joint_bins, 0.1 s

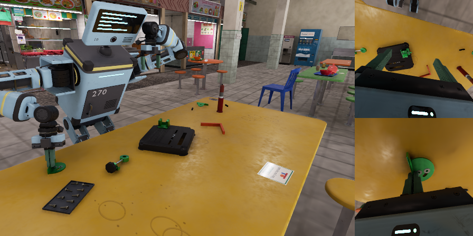R joints 114 95 -104 131 -120 71 -97, 361 -463 22, 20 -17 -97, 64 77 0, 2. L joints 146 41 -68 122 129 -110 92, 326 165 362, 0 0 -100, 0 100 0, 110. Torso joints 353. Base. Camera 1244 -763 529, -57 74 -35, 79 62 3

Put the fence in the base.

129 129 129 129 130 130 127 0 128 128 128 128 128 128 128 255 128 128 128 128
